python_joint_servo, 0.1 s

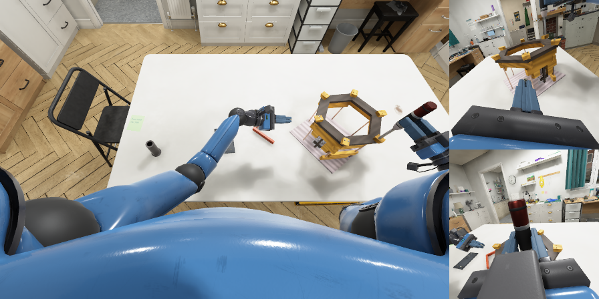R joints 72 23 85 92 -93 -71, 435 -605 337, 94 35 1, 35 -94 0, 29. L joints -31 28 60 76 -54 72, 545 -268 184, 9 -97 -21, -92 0 -40, 2. Torso joints 681. Base. Head 0 64. Camera 91 1 826, 44 0 -90, 0 -100 0
right.servo_j([1.265, 0.409, 1.486, 1.601, -1.618, -1.243])
right.gripper.move(0.029)
left.servo_j([-0.542, 0.486, 1.043, 1.335, -0.937, 1.251])
left.gripper.move(0.002)
torso.move(0.681)
base.move(0.000, 0.000, 0.000)
head.move(0.001, 1.119)

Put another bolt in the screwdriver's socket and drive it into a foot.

right.servo_j([1.266, 0.410, 1.476, 1.593, -1.620, -1.252])
right.gripper.move(0.000)
left.servo_j([-0.584, 0.502, 1.001, 1.445, -0.832, 1.421])
left.gripper.move(0.000)
head.move(0.004, 1.119)
